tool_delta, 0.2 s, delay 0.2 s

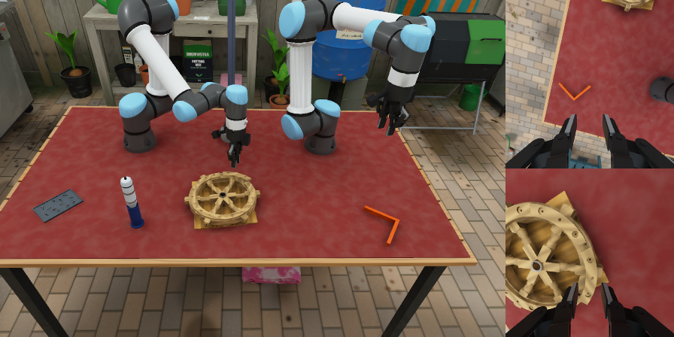R -35 885 1074, -1 99 -12, 29 12 95, 33. L 442 602 922, 0 100 -1, -32 1 95, 38. Camera 1001, 2 65 76, 100 -4 0

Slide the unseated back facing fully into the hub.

R492501509500499506500 L500500500500500500500
